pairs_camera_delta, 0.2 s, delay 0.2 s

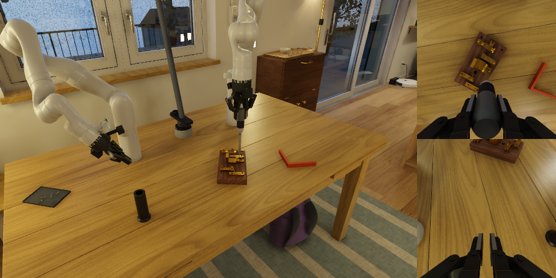R -328 78 1023, 59 58 57, 36 44 -82, 10. L 132 -103 1062, 3 89 46, 90 -22 37, 31. Camera 687, -3 -88 -48

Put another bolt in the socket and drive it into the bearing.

R: position x=-77 y=+34 z=-33 rotation rx=-5.5 ry=-3.3 rz=+17.4 grip=-1 | L: position x=+1 y=+18 z=+10 rotation rx=+0.0 ry=+0.1 rz=-0.1 grip=-31
